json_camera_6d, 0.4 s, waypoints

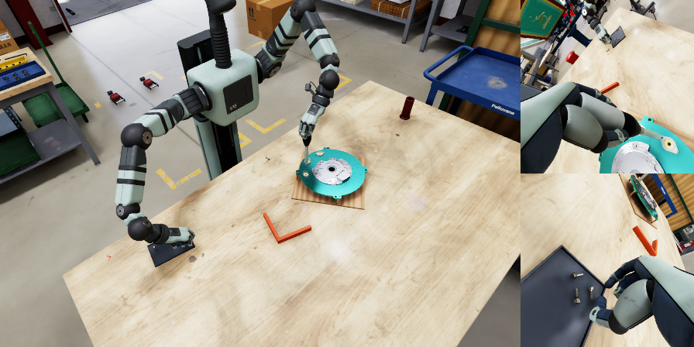R -265 247 1120, 7 69 72, 91 -34 24, 7, tips 14 25 91, 15 54 92, 6 36 62, -8 34 55. L 175 -151 1199, 4 70 71, 64 -56 52, 27, tips 13 -19 104, 20 -58 105, 5 -58 106, -9 -36 47. Base. Camera 983, -7 -69 -72
{"right": {"position": [-0.265, 0.247, 1.120], "rotation": [-0.406, -0.640, 0.652, 0.911, -0.337, 0.237], "gripper": 0.007, "thumb": [0.014, 0.025, 0.091], "index": [0.015, 0.054, 0.092], "middle": [0.006, 0.036, 0.062], "ring": [-0.008, 0.034, 0.055]}, "left": {"position": [0.175, -0.151, 1.199], "rotation": [-0.767, -0.437, 0.470, 0.641, -0.564, 0.521], "gripper": 0.027, "thumb": [0.013, -0.019, 0.104], "index": [0.020, -0.058, 0.105], "middle": [0.005, -0.058, 0.106], "ring": [-0.009, -0.036, 0.047]}, "base": [0.000, 0.000, 0.000]}

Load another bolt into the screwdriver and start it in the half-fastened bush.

{"right": {"position": [-0.265, 0.247, 1.120], "rotation": [-0.406, -0.640, 0.653, 0.911, -0.336, 0.237], "gripper": 0.007, "thumb": [0.014, 0.025, 0.091], "index": [0.015, 0.055, 0.092], "middle": [0.006, 0.037, 0.062], "ring": [-0.008, 0.034, 0.055]}, "left": {"position": [0.175, -0.153, 1.197], "rotation": [-0.767, -0.438, 0.469, 0.640, -0.564, 0.521], "gripper": 0.012, "thumb": [0.016, -0.049, 0.093], "index": [0.018, -0.042, 0.100], "middle": [0.005, -0.045, 0.101], "ring": [-0.009, -0.036, 0.047]}, "base": [0.000, 0.000, 0.000]}
